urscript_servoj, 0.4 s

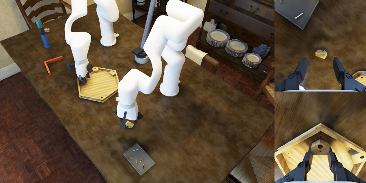R joints 4 17 30 132 -15 34 102, 431 -69 49, 0 0 -100, -82 -57 0, 39. L joints 12 -3 -21 143 -2 40 28, 449 388 104, 0 0 -100, 58 -82 -1, 66. Camera 828 887 1084, -42 -48 -77, -75 66 0
servoj([0.0750, 0.2913, 0.5303, 2.3036, -0.2644, 0.5986, 1.7727]) # right
rq_move(143) # right
servoj([0.2106, -0.0502, -0.3586, 2.4892, -0.0313, 0.7025, 0.4915]) # left
rq_move(66) # left

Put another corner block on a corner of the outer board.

servoj([0.0622, 0.3094, 0.5025, 2.3014, -0.2889, 0.5895, 1.7543]) # right
rq_move(173) # right
